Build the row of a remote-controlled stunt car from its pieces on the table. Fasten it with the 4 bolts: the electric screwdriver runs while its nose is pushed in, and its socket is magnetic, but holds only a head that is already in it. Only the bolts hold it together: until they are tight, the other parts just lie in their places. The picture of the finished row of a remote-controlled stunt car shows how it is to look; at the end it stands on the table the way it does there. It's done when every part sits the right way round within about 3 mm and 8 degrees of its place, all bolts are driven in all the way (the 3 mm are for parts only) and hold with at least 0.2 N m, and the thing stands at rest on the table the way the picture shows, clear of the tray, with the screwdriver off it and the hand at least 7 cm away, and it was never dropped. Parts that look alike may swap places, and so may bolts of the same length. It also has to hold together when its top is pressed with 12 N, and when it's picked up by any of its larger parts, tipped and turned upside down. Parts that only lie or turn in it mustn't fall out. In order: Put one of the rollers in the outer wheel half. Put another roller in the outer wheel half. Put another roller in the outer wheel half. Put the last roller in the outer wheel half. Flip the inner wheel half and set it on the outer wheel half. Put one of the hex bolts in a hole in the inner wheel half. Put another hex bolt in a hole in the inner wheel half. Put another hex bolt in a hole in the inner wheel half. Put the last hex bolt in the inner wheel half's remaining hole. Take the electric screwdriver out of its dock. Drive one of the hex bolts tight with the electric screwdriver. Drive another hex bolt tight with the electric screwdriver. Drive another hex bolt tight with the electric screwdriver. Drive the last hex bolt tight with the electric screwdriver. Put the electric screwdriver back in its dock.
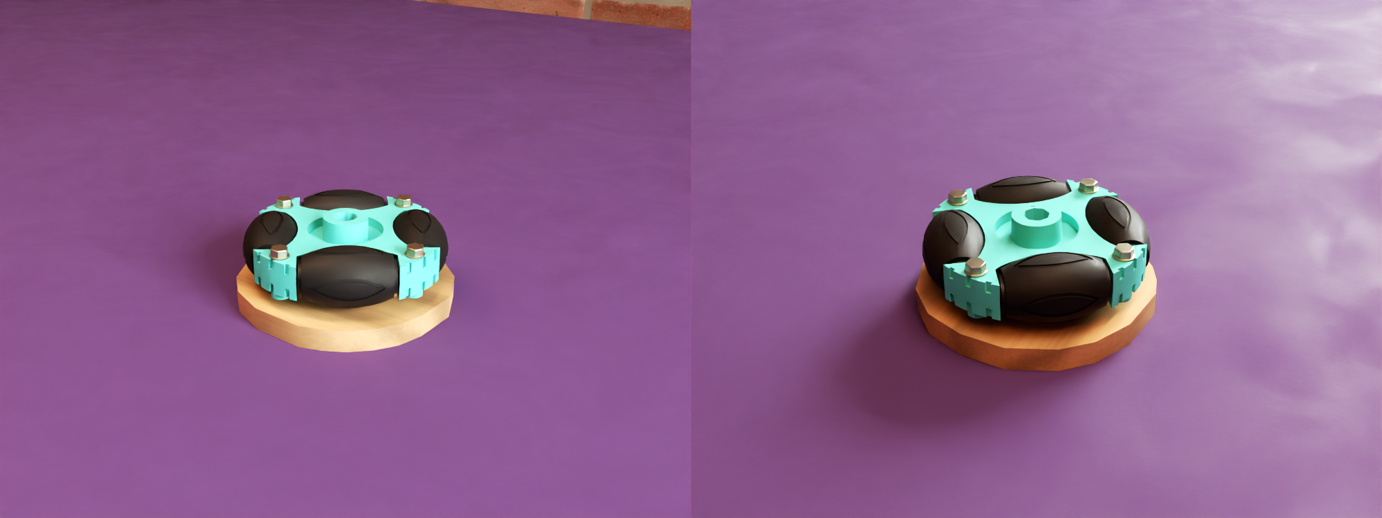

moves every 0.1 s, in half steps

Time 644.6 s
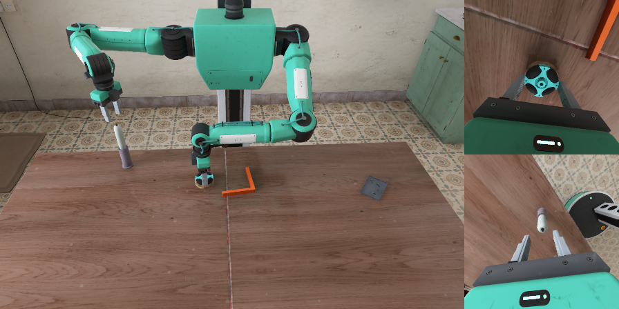C541 R383685518500600500543500590048e339637599 L469742492500600501515501401072e562683501

L502502502
L502502502
hold
hold
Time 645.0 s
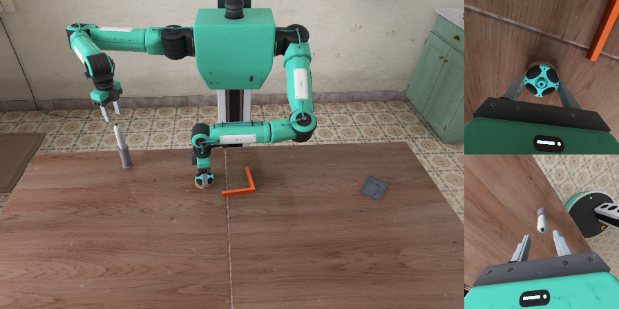C541 R383685518500600500543500590048e339637599 L469742492499600501515501401072e562683501

hold
hold
hold
hold
